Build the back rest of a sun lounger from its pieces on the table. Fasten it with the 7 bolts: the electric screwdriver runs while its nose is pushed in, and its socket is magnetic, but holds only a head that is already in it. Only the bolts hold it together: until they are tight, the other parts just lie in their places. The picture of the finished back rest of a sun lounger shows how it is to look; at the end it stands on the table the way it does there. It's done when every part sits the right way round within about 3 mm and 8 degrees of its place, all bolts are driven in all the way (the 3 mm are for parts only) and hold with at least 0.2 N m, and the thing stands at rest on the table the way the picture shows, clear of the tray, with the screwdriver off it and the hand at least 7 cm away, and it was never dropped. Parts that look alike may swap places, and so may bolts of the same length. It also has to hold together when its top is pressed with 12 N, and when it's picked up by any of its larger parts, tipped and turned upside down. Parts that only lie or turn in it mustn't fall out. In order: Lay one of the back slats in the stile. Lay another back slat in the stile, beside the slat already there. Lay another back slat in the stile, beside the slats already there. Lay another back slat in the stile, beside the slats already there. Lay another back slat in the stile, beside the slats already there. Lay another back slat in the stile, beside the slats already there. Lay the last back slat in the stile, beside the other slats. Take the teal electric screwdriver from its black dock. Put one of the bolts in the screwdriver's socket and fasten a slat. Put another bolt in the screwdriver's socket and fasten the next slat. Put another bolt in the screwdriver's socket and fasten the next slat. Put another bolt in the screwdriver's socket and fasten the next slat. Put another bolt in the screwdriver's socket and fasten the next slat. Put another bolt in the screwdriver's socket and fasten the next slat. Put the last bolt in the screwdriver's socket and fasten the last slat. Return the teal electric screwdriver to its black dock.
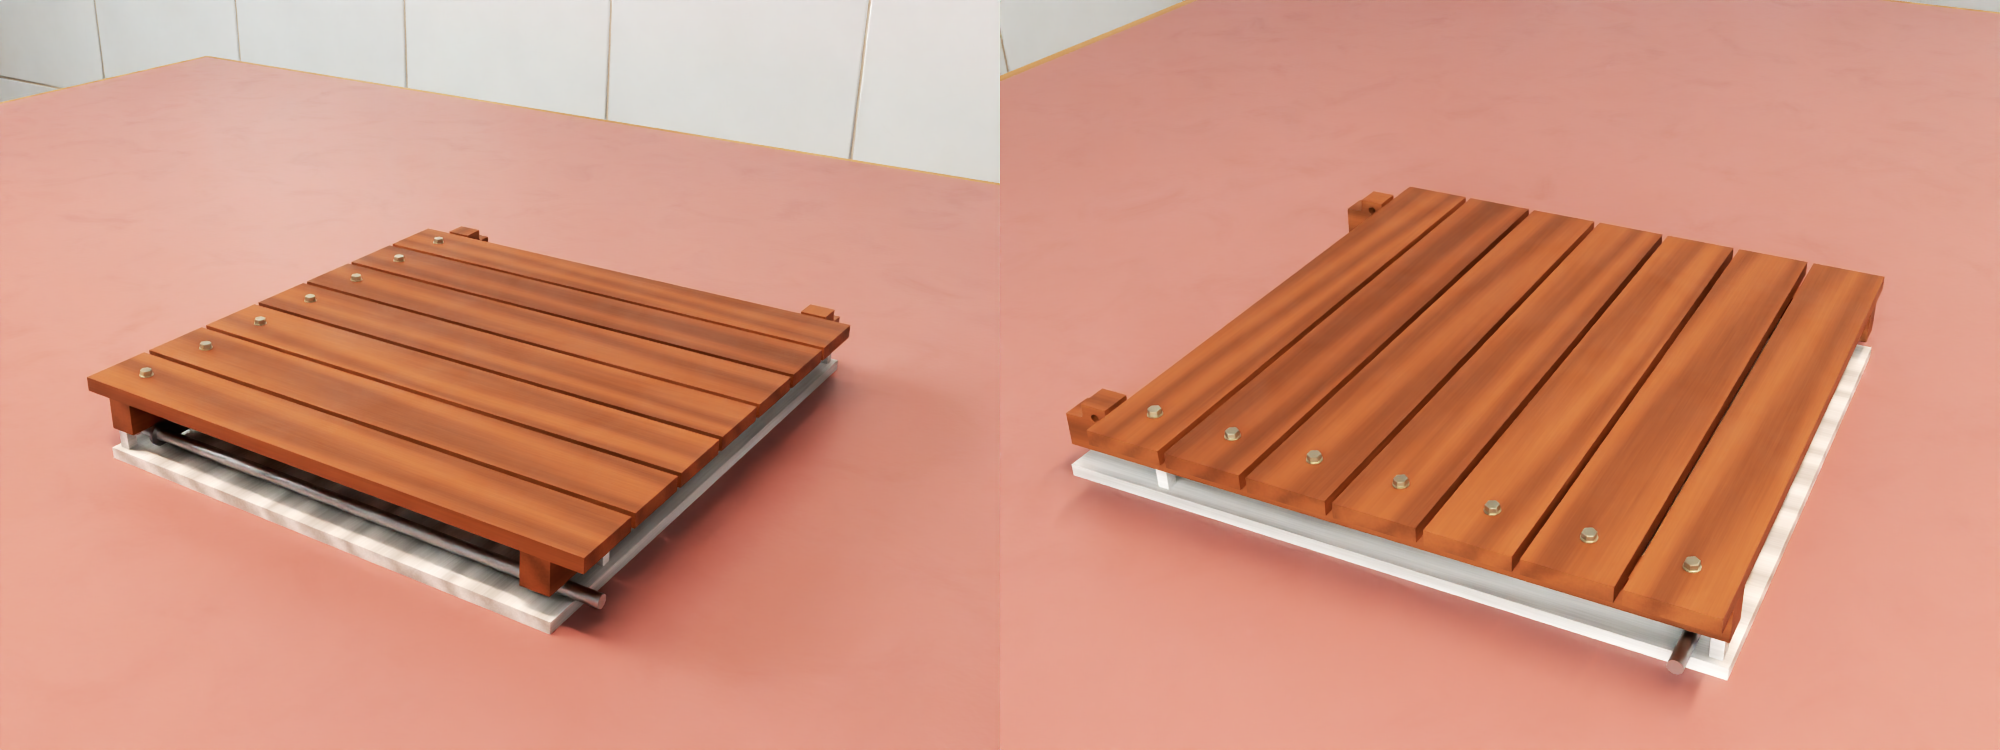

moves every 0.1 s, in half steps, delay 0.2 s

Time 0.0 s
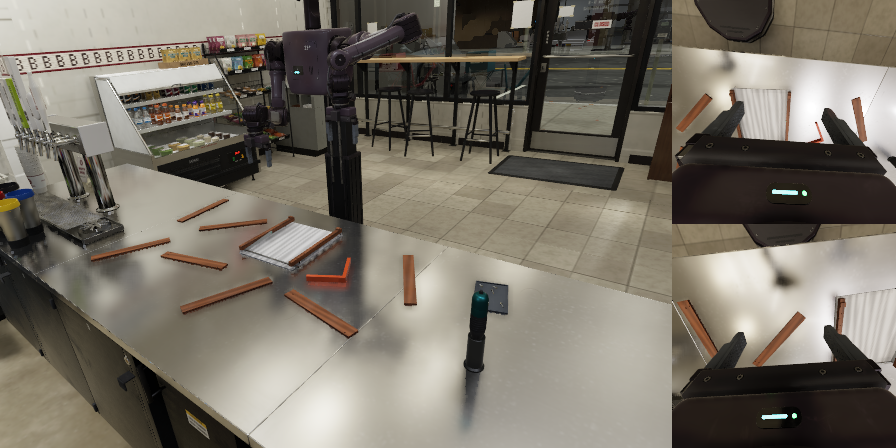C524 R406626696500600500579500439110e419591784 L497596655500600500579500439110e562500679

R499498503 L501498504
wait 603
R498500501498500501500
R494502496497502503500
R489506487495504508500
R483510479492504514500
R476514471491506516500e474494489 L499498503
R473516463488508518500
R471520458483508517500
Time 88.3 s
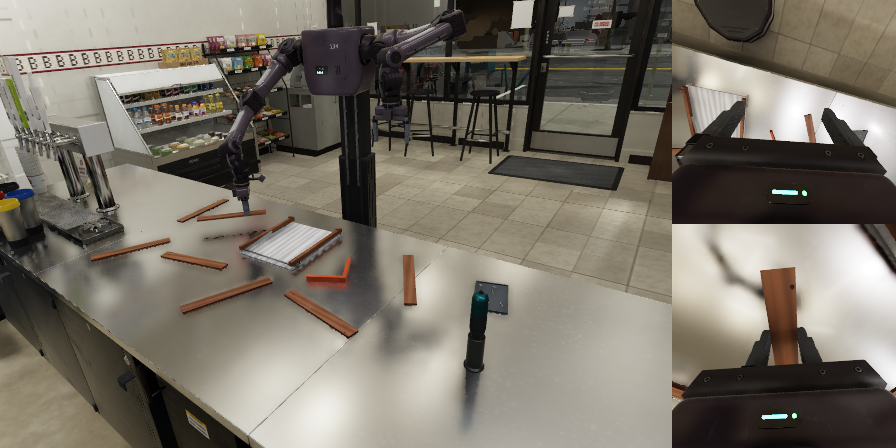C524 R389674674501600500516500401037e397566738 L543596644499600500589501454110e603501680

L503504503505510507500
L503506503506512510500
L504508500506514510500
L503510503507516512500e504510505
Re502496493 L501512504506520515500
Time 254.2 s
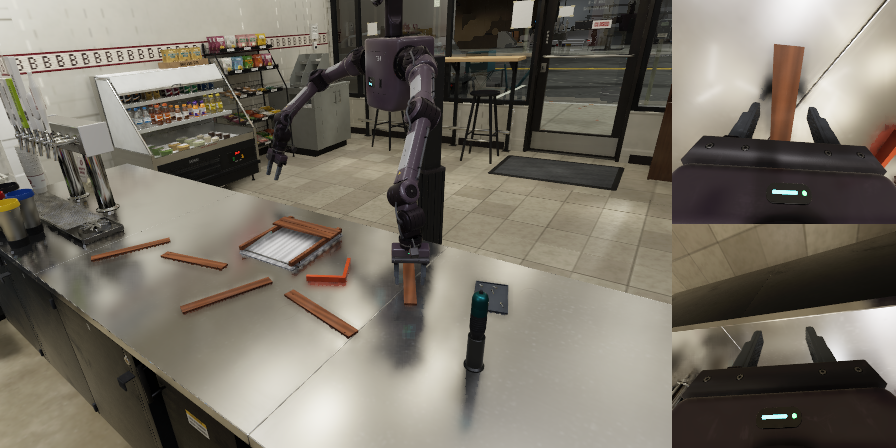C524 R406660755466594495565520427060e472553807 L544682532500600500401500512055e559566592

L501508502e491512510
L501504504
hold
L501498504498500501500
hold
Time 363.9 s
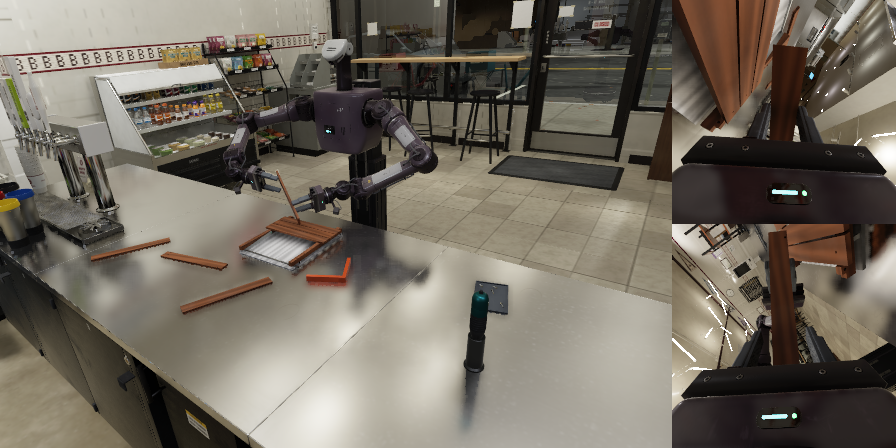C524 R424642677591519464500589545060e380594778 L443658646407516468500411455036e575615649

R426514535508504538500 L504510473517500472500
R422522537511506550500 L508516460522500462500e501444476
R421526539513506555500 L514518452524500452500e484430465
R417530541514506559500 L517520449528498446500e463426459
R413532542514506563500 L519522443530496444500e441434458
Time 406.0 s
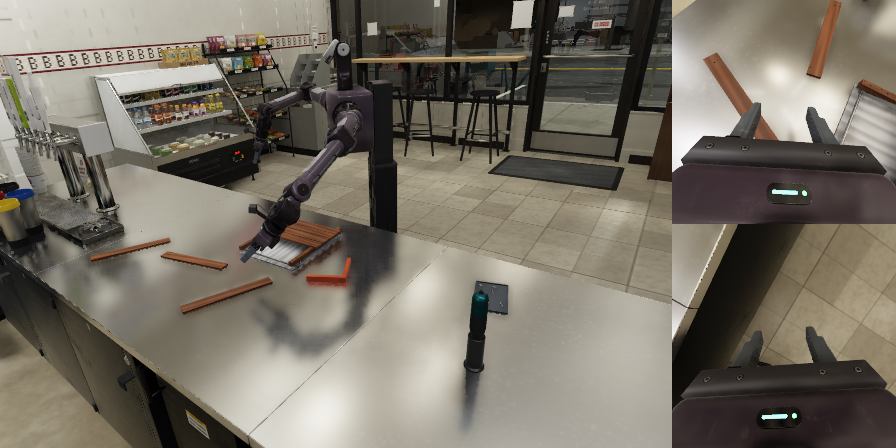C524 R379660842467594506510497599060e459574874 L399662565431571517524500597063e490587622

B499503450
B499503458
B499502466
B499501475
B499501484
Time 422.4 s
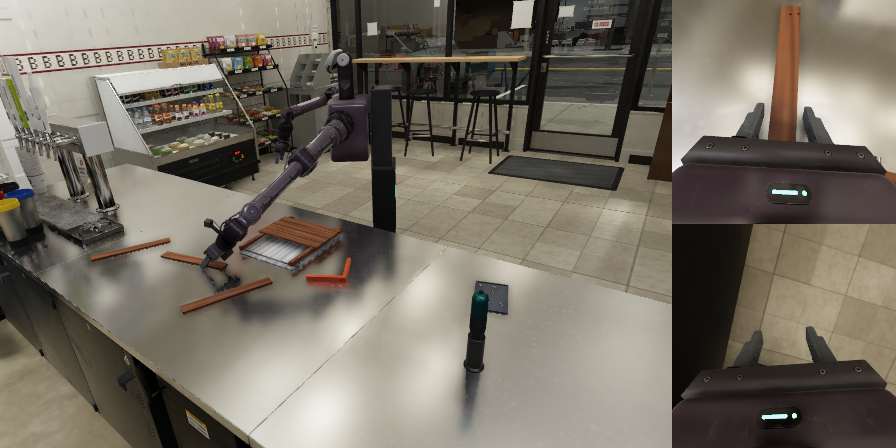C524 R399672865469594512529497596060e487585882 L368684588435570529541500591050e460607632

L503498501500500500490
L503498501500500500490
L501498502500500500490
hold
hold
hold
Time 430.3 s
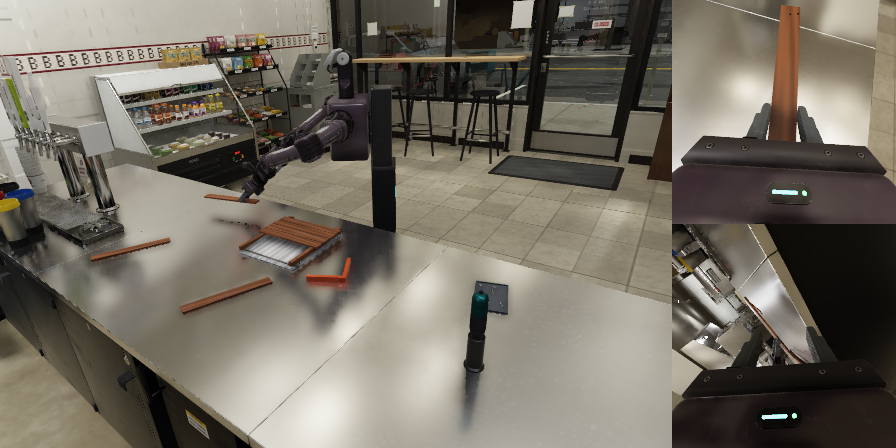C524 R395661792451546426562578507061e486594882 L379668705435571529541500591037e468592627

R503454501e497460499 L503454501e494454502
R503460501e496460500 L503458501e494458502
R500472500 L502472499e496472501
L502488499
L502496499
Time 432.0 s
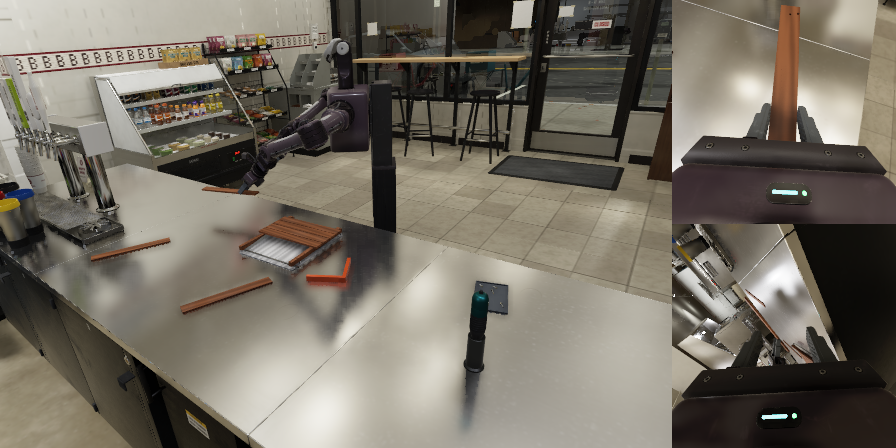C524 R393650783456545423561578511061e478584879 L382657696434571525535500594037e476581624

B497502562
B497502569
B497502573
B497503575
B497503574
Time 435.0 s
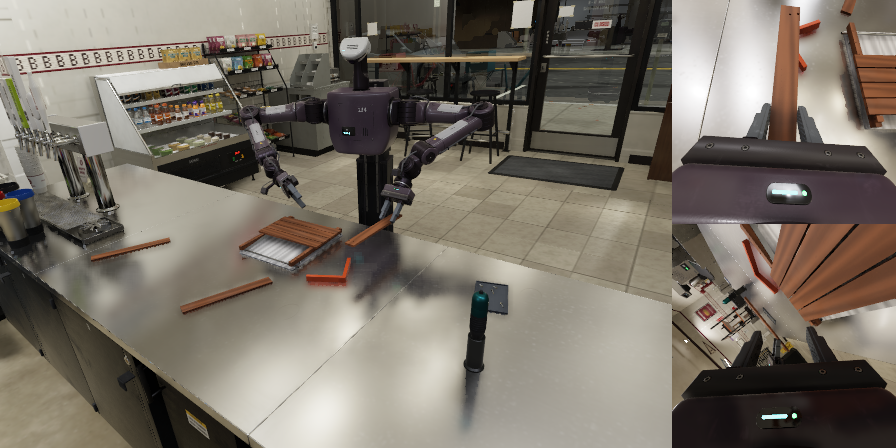C524 R460650636561546436506578562061e391584747 L541657600457570443420500560037e635581669

B500501516
hold
hold
hold
hold
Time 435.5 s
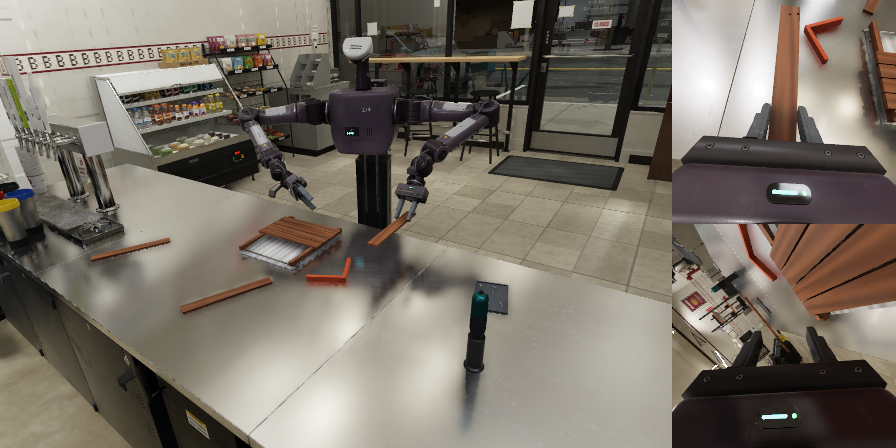C524 R465650633564546438504578562061e392584739 L547657601460570442418500557037e639581675

hold
hold
hold
hold
hold
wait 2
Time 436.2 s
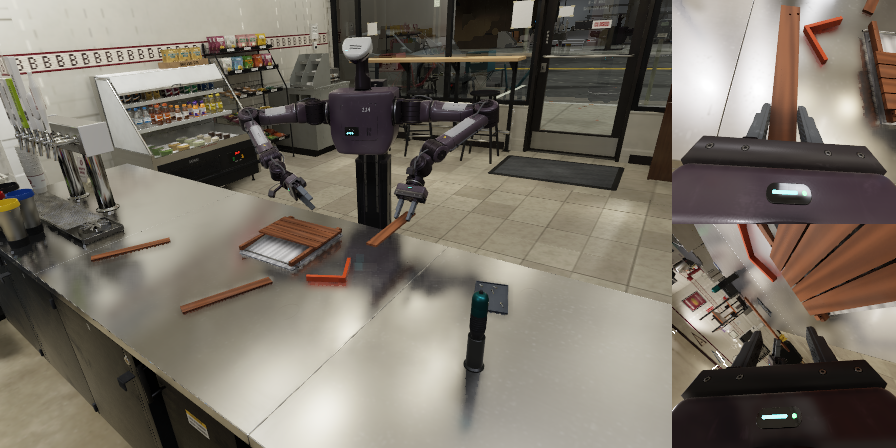C524 R464650633564546438504578562061e392584739 L547657601460570442418500557037e639581675

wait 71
L496498506502500506500
L491496510506498510500
L482494515514496518500
L474492523519494527500
L466492528526494535500
L461490532530492540500
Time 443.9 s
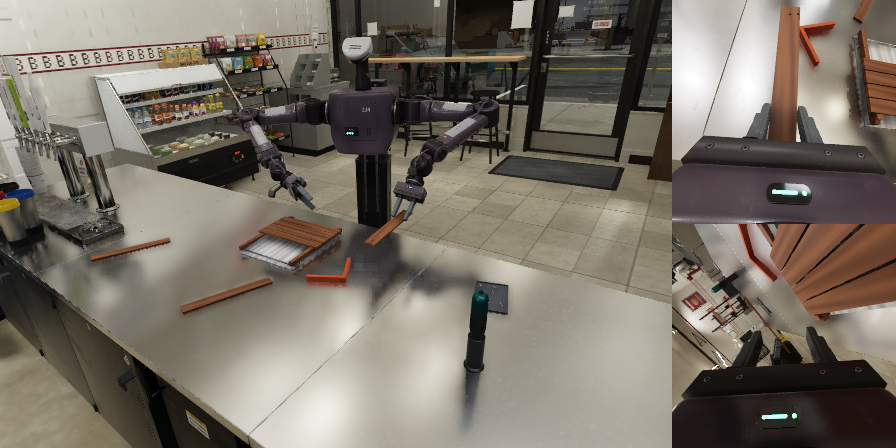C524 R464650633564546438504578562061e392584739 L542656605449570449418479552037e640581676

L461490532533492541500
L459488533536494542500
L460488535537494541500
L460488535537494539500
L458488536539496539500
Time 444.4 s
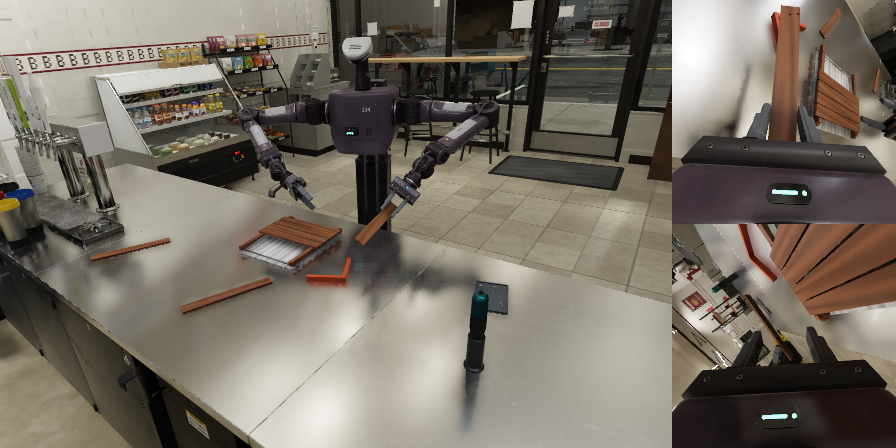C524 R464650633564546438504578562061e392584739 L532654613429561466430438534037e640582676

L460486535540496538500
L462486534540496536500
L460486535542498535500
L460484535541500534500e484504474
Re500500496 L462484536543502533500
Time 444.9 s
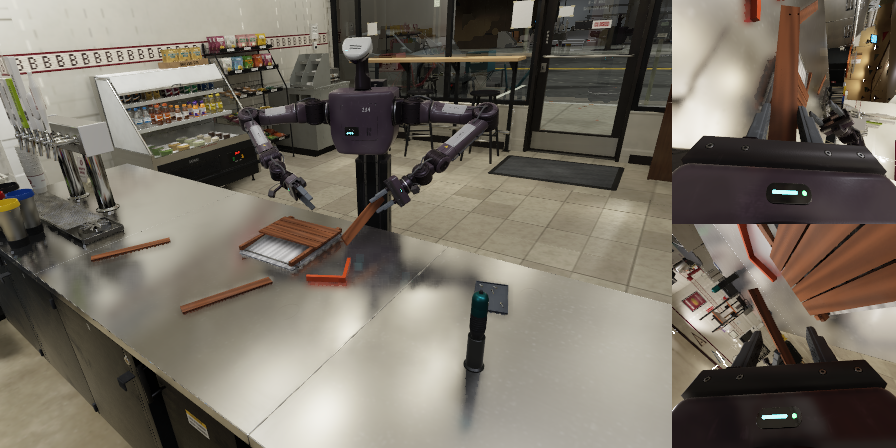C524 R464650633564546438504578562061e392584739 L520650622411543484457410500037e638585673

L464486535543502533500e481514473
Re499504498 L465486533543504533500
L464484533542506531500e474522467
L465488533543506528500
L468484527538506526500
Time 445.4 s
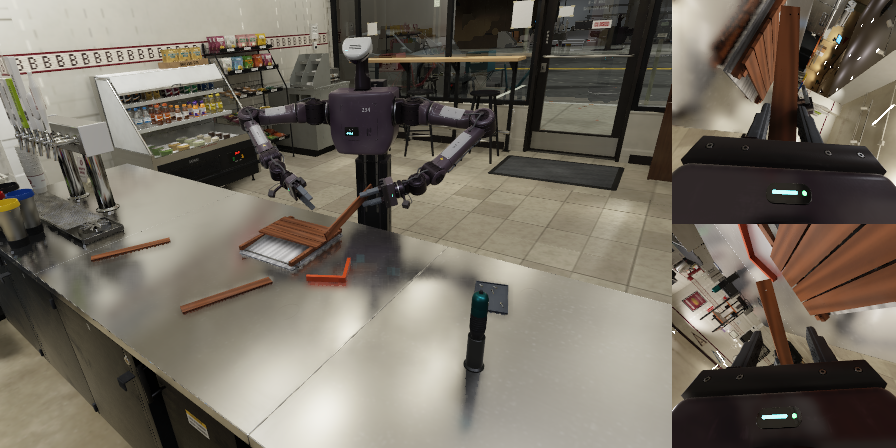C524 R464650633564546438504578562061e392584739 L510647632402517500484409462037e633590666

L475490525532506522500
L483490517524506517500
L490494513514504509500
L497496508506502504500
L500498504
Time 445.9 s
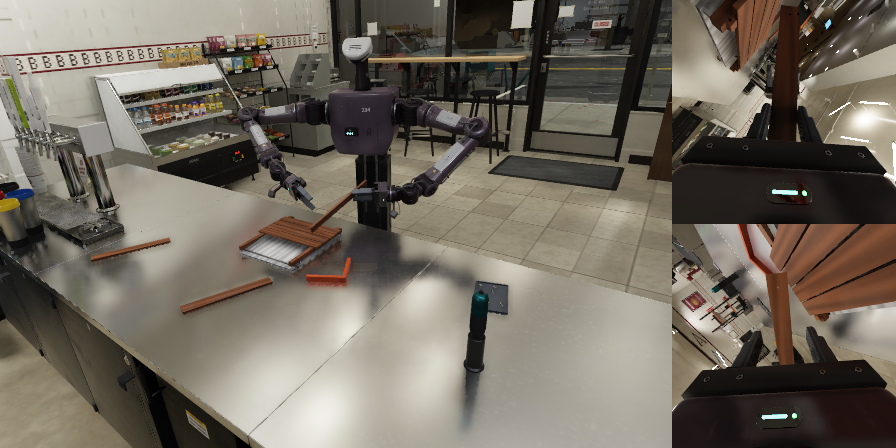C524 R464650633564546438504578562061e392584739 L503644637400499508496421439037e627596661

hold
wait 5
L501498502501500502500
hold
hold
hold
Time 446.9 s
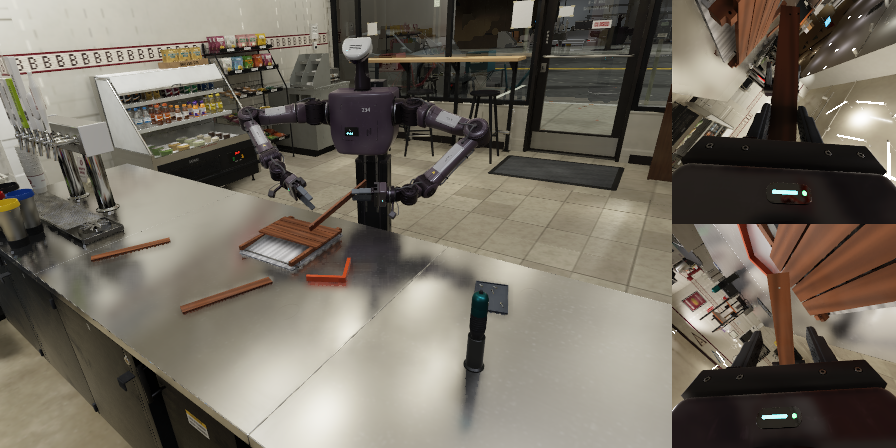C524 R464650633564546438504578562061e392584739 L503644637400498508497422438037e627596661

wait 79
R506502498
R510504494500500500497
R518508486500500500507
R524512480500500500490
R531516475
R537518473501498502500
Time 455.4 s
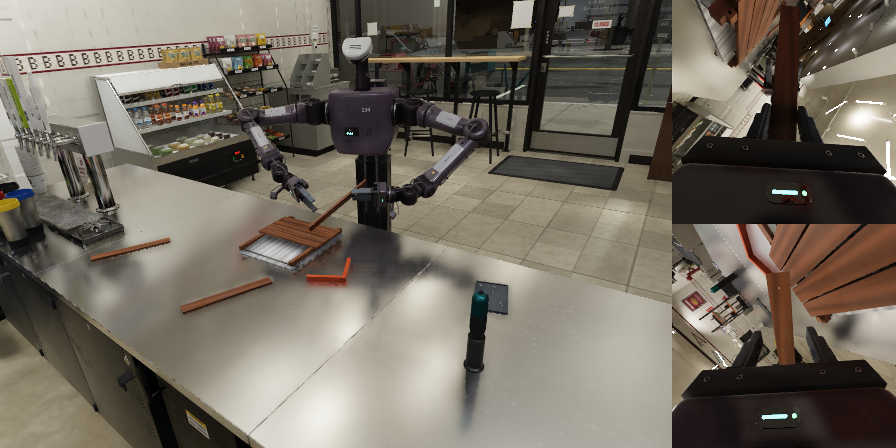C524 R468652630564546438504578562061e393585733 L503644637400498508497422438037e627596661

R533516474501498502494
R528514478
R519510484 L501498502
R513508490
R507504495
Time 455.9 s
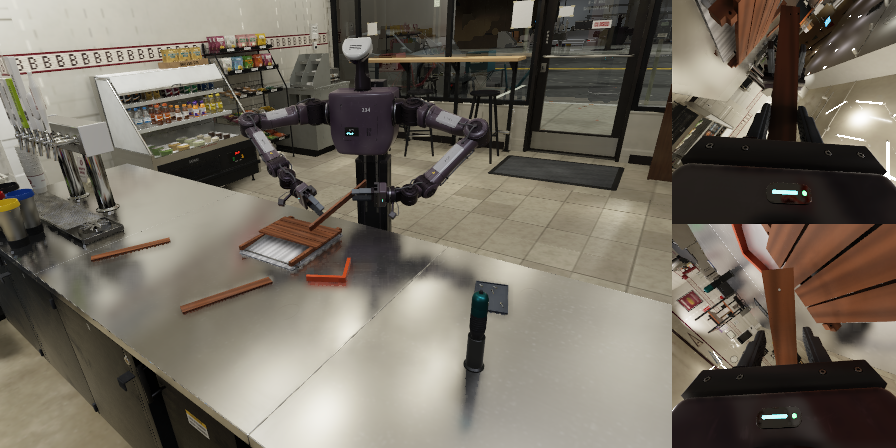C524 R476657623565546439503578563051e396588722 L503644637400498508497422438037e627596661

R504502499
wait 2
R501498502500500500460
R501498502500500500460
R501498502498500501460
hold
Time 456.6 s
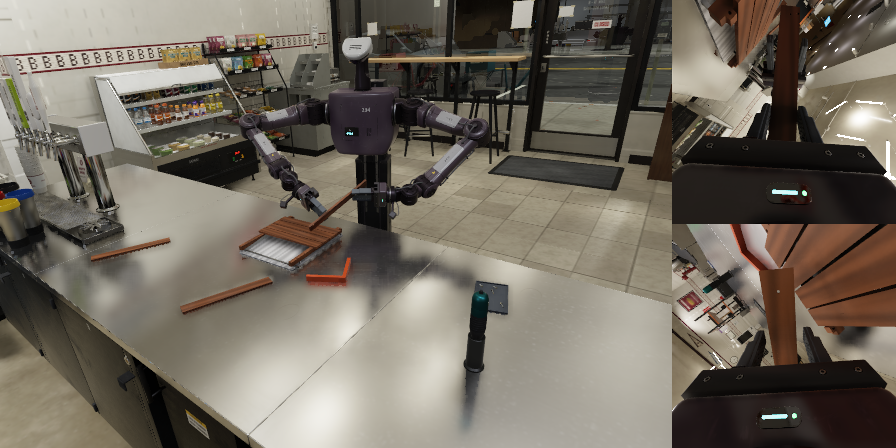C524 R477658622564546439503578563052e396588721 L503644637400498508497422438037e627596661

R501498502500500500460
R501498502500500500490
R501498502500500500490
R499500503500500500490
hold
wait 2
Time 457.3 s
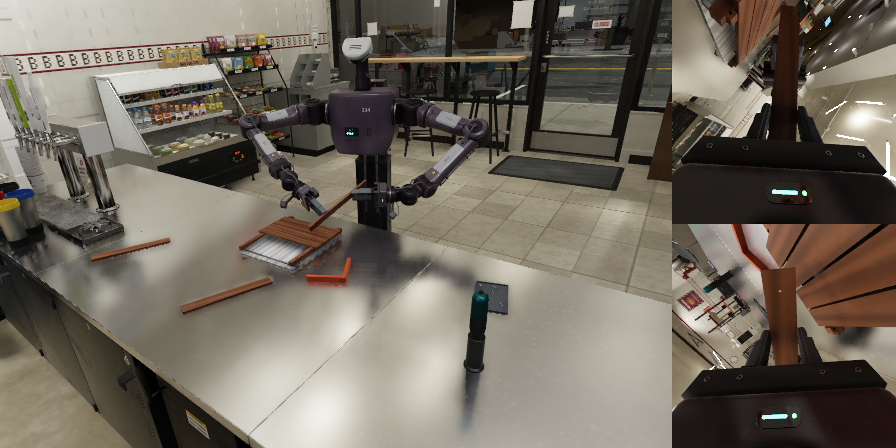C524 R477658622564546439503578562037e396588721 L503644637400498508497422437037e627596661

hold
hold
R501498502
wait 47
L501498502500500500523
hold
hold
R501500502500500500500
hold
hold
hold
hold
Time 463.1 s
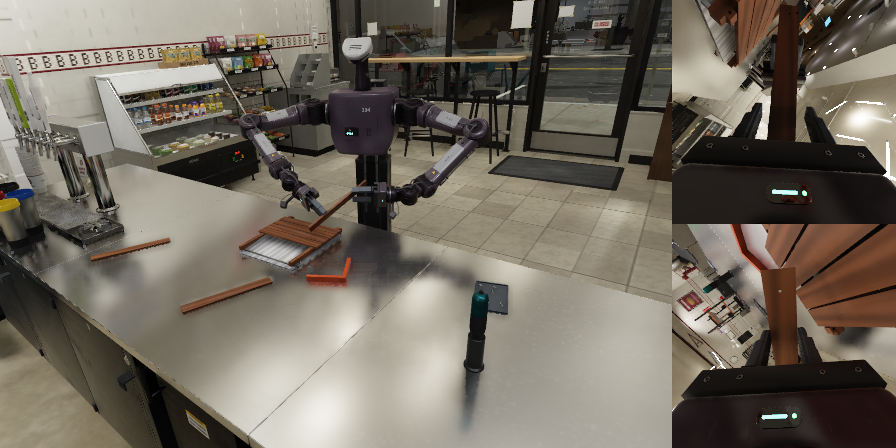C524 R477658622564546439503578562037e396588720 L503644637400498508497422437060e627596661

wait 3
L507500502
L518500502
L532500500
R499498503502500499500 L546500497499498498500
R492498501507502502500 L557504491497498493500
R480500499516504502500 L564508484495498482500
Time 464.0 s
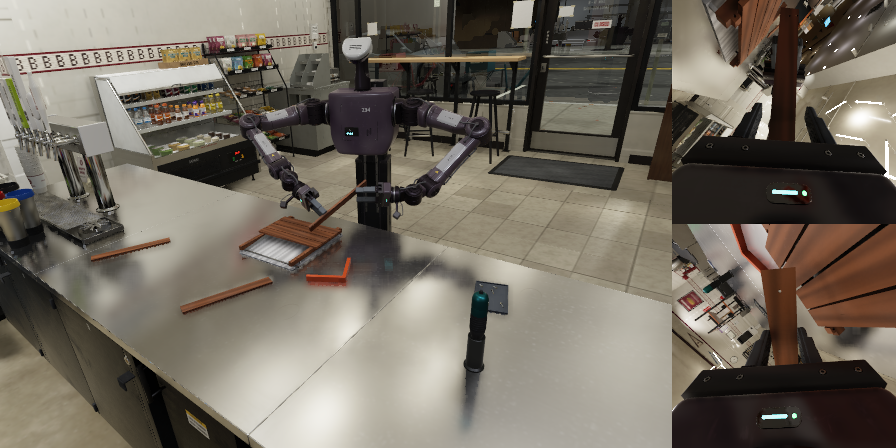C524 R477658622564547440503577563037e396588720 L512644636400499507496422438060e631594665

R463504497527510504500 L568510471493496471500
R447506495540514508500 L571516462491494461500
R431508493551518510500 L572520453490494452500
R419508491556524513500 L573522446489492444500
R414508493558528516500 L575524443488490440500
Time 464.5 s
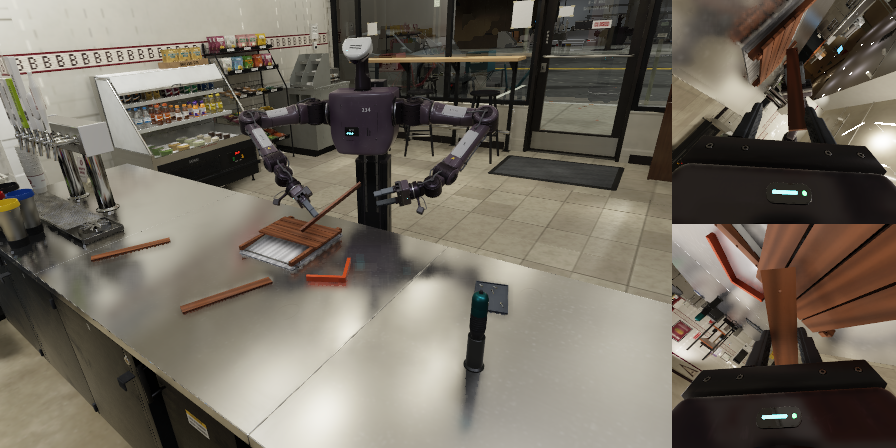C524 R465660620556567451507555583037e397582718 L529648627404529502476422443060e640585677

R412506495557530521500 L577524444485492439500
R411506496556534523500e545458429 L579524444485492439500
R410506494552536525500 L583522442485490439500e489484476
R412512493549536526500 L585518442485488439500
R419522495543534528500 L583516442485490439500
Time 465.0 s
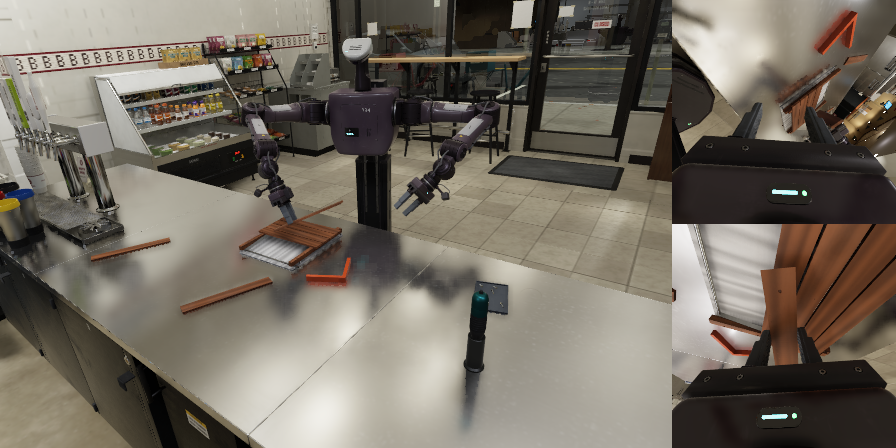C524 R441662618530593481530509595037e406572702 L551655611435575487440439448060e641582679

R428532498536530527500 L581518443485490439500
R441530497528524523500 L577512444484490442500e470480451
R460524501519516516500 L569510452485490450500
R475518503511510511500 L556506461486492458500
R487510505 L538506477490494469500
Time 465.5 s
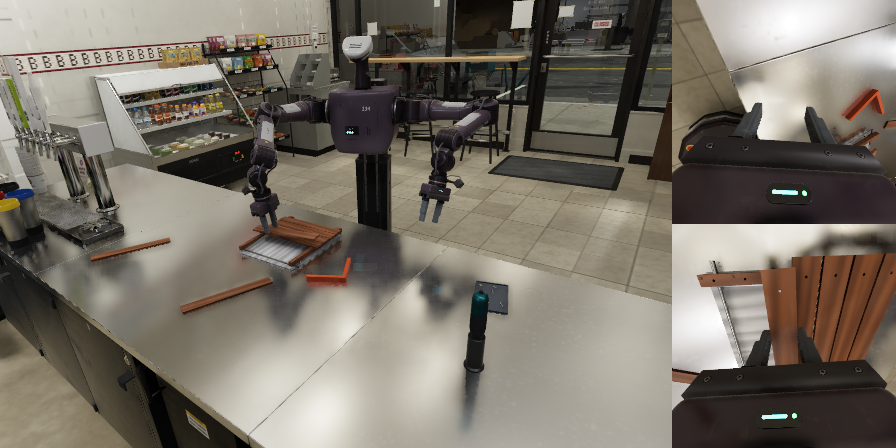C524 R422670617507599508555489583037e425574683 L575659594486594469420471448060e636577669

L522502485495496481500
L510500494
hold
hold
hold
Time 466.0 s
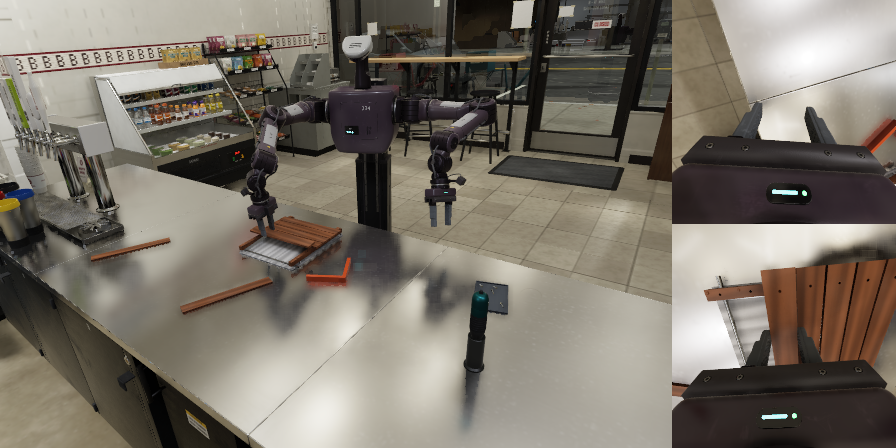C524 R421670617506599509556489582037e428575682 L580660591498594465418479447060e633577665

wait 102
R500500504
R500504504
R500508506498500501500
R500510506
R500512506498502501500
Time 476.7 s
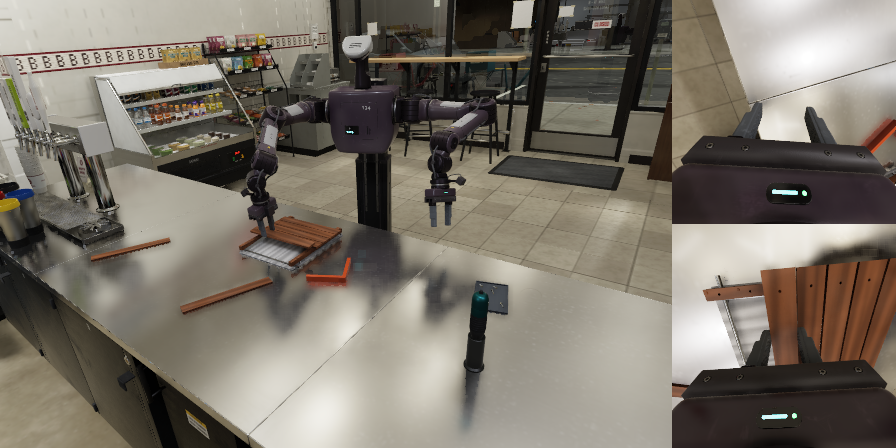C524 R422672617506599509556490582037e427576682 L580660590498594465418479447060e633577665

R500514506497500503500
R500512504
R500508504
R500504504
hold
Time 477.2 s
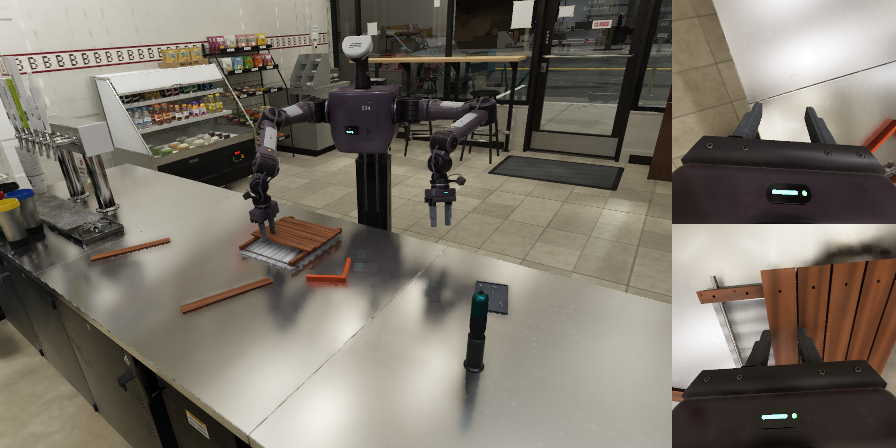C524 R422675617504600507556492583037e426577683 L580660591498594465418479447060e633577665

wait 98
R501500502500500500514
R501500502500500500507
R500498504
hold
hold
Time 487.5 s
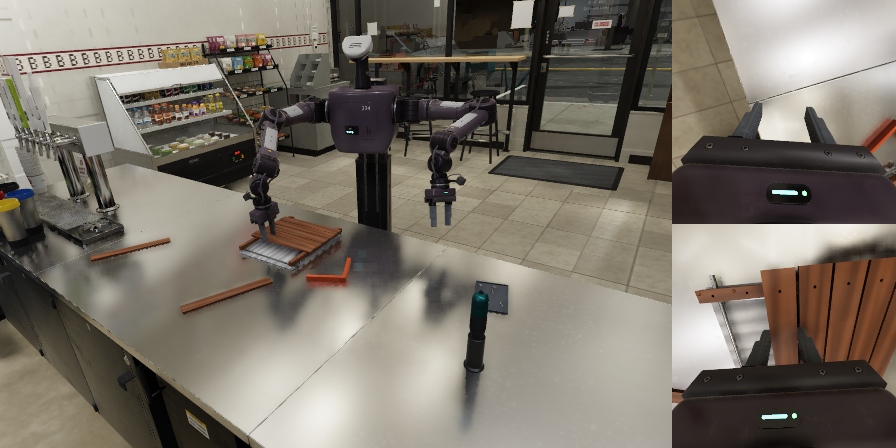C524 R422676617504600507556492583045e427578682 L580660591498594465418479447060e633577665

hold
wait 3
R500496504
R500490504499500498506
R500478504
R500468504500500500513
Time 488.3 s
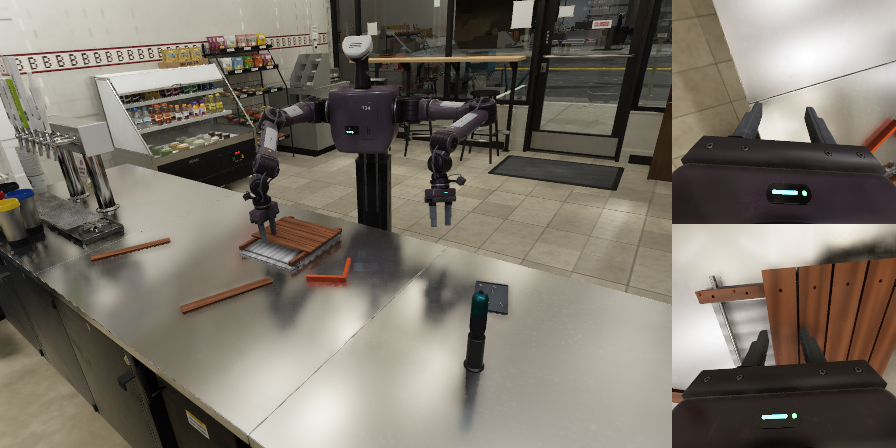C524 R422675617504600507556492583044e426577683 L580660591498594465418479447060e633577665

R501464502 L499498503
R501464504500502500503
R500468504
R498478505500500500500
R500488504
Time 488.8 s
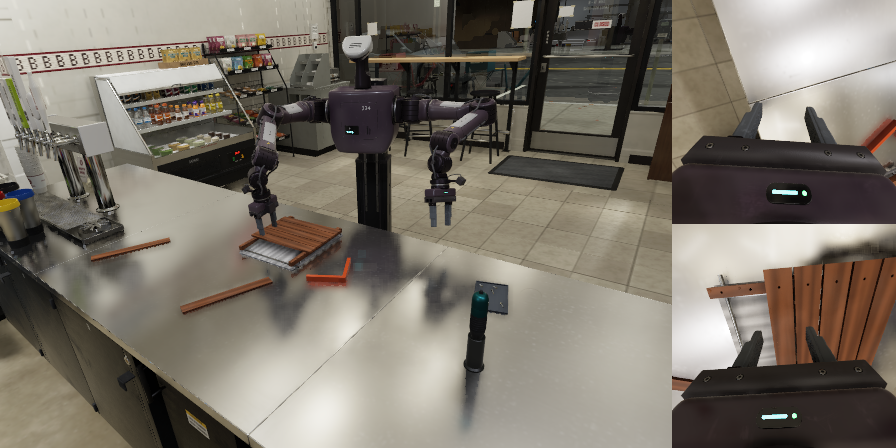C524 R422666617504600507557492582060e425572684 L580660590498594465418479447060e633577665

hold
hold
hold
hold
hold
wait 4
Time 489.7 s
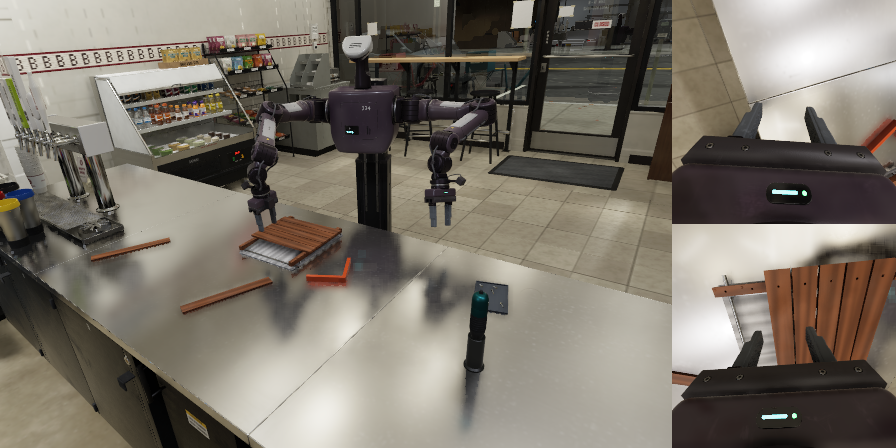C524 R422664617504600507556492582060e425571684 L580660591498594465418479447060e633577665

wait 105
R498498505
R490500506499498503500
R476500511498494505500
R457502517497490508500
R436506523494488513504
R416508528492484518500
R405508531493480522500
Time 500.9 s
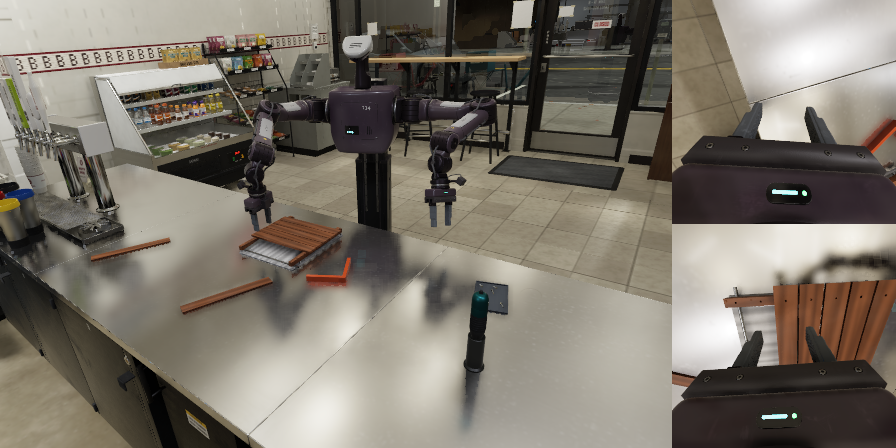C524 R413665620497600505551497586060e420570688 L580660590498594465418479447060e633577665

R399508533494478524500e462510534
R399506533494478524504
R398508535496480523500e461516539
R400508535496480523497 Le495500493
R400510535497480525500e466526541
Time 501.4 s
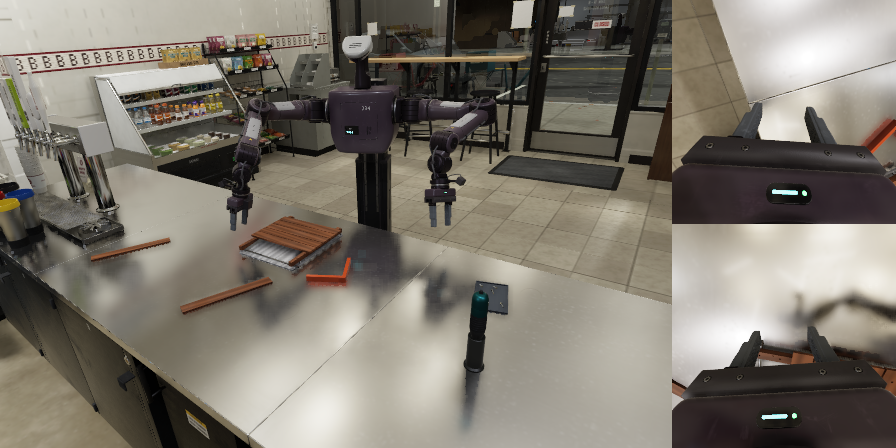C524 R385668629476597497531511594065e408571699 L580660591498594465418479447060e633576665

R403508531497480527500e469530542
R401504532499480526500e473526541
R402504534499480526500 Le496506495
R401504532499482526500e484512532
R400506530501482525500e487516527
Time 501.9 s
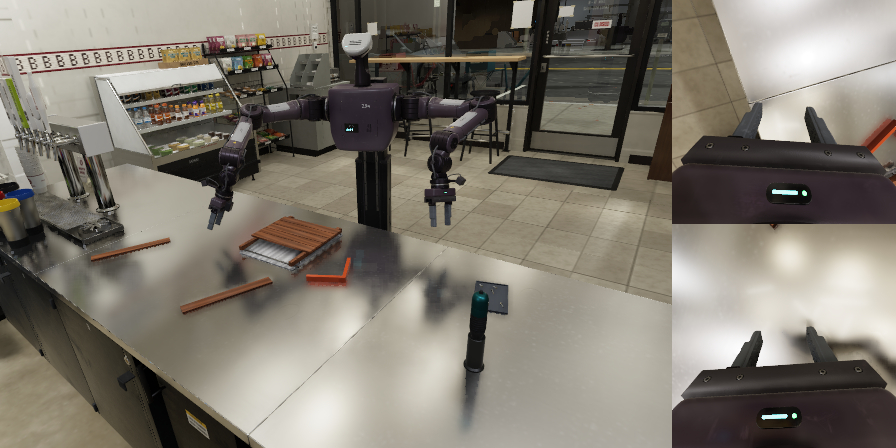C524 R357670638454588489509517598062e399577712 L579660590498594465418479447060e632576665

R399500528502482527500
R400506535502482527500
R401506532502482527504e491526521
R401506532505484528500 Le496504495
R402502529505484528500e499534509
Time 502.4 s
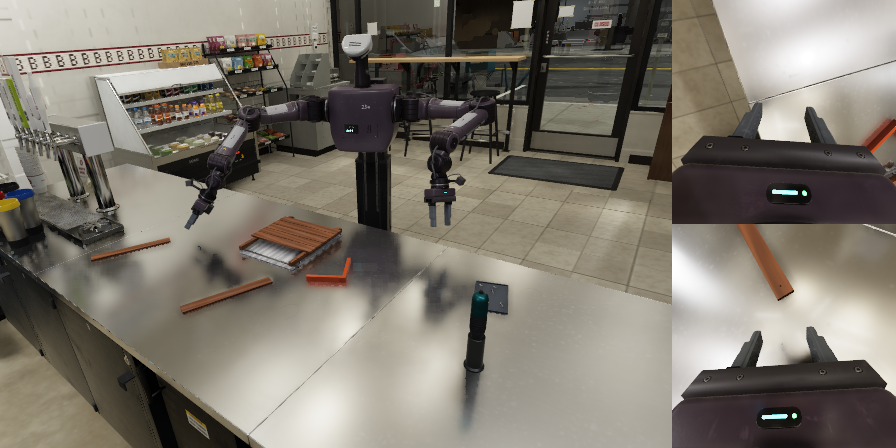C524 R329672646436575482488514598062e396581721 L579660591499594465418479447060e633578665

R404500529505484528500
R412506534506488526500
R428500524504490522500e509540490
R448500516504492516500
R468502512502494512500
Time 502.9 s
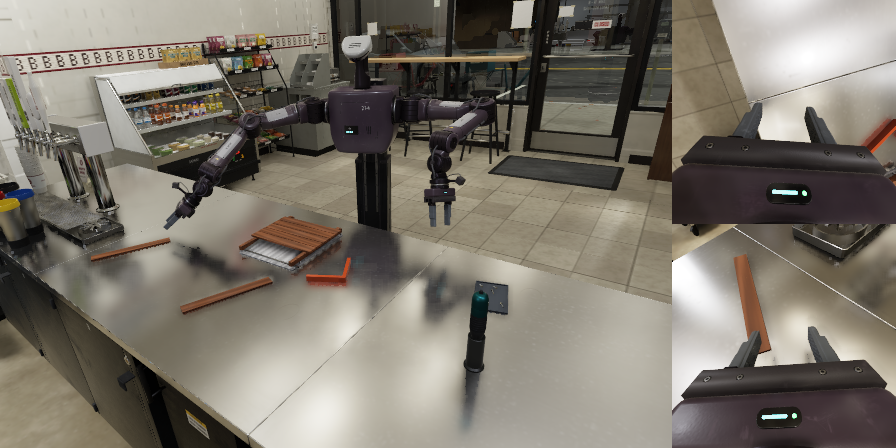C524 R303673654422559477474503596066e396590722 L579660591499594465418479447060e633577665

R487500505500496506503
hold
hold
hold
R503498503500500500495
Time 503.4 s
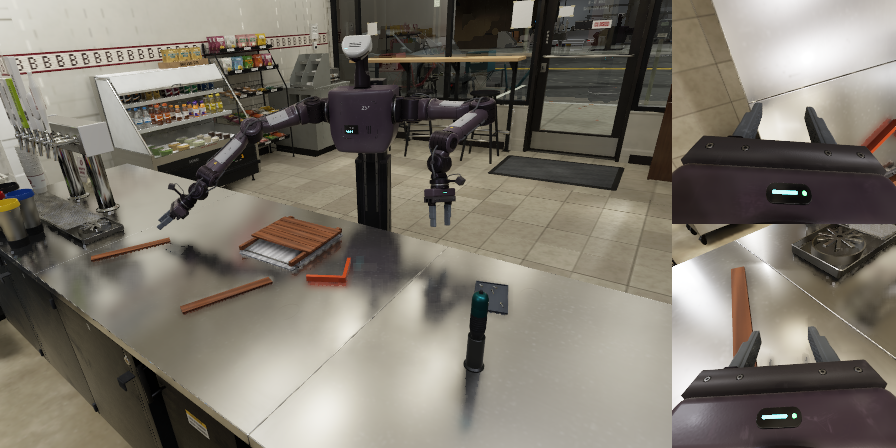C524 R299673656420555476471500596069e397593721 L579660591499594465418479447060e633577665

hold
hold
R501496502
hold
hold
hold
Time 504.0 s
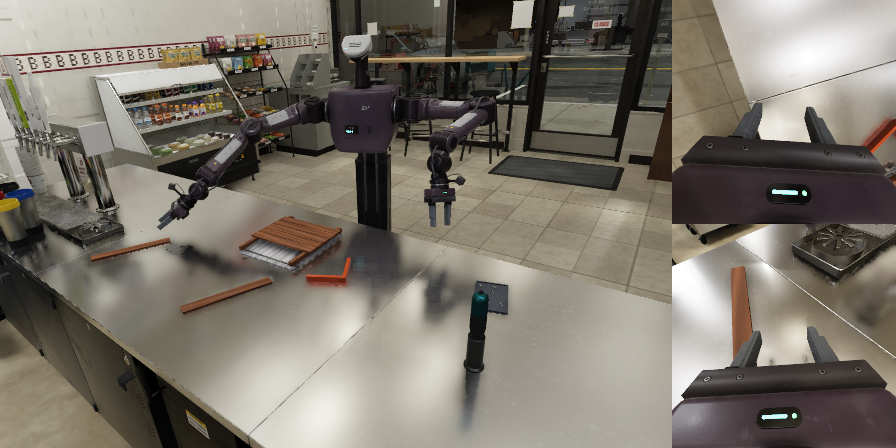C524 R299673656420555476471500596064e397593721 L579660591499594465418479447060e633577665

hold
B499499501
B496491509
B490477522
B485463535
B482455542
B481453543
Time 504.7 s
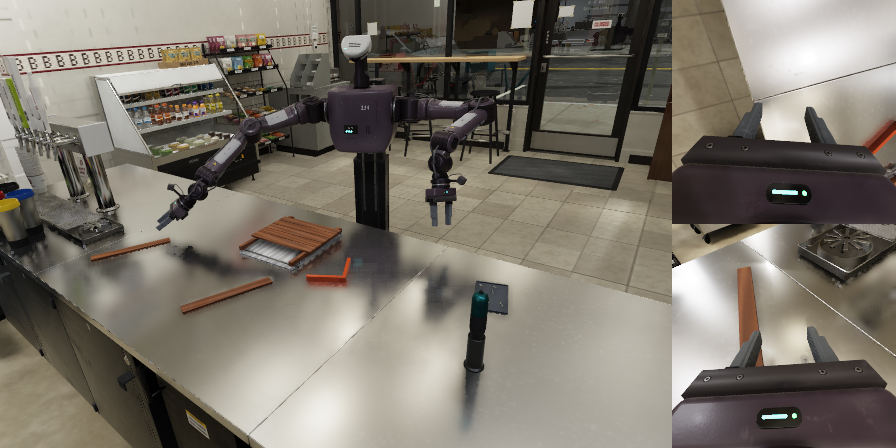C524 R299673649421555472466499594064e391593719 L582661597500594466420479443060e630577678

B483458539
L503504497500500500500 B487469530
B494485516
hold
hold
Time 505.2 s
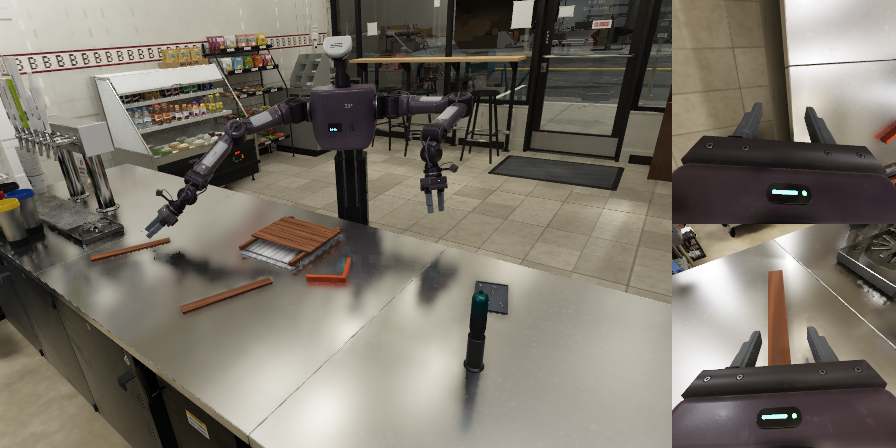C524 R294674634426555461454500589064e379593715 L581659622505594465429479433060e621577705

R505494502
hold
hold
hold
hold
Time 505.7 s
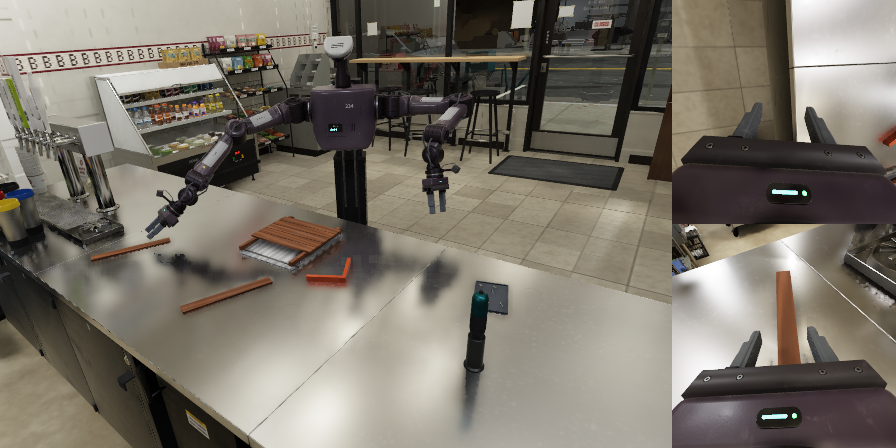C524 R295673633426555461454500589064e380593715 L583660621505594465429479433060e621577704

hold
hold
hold
hold
hold
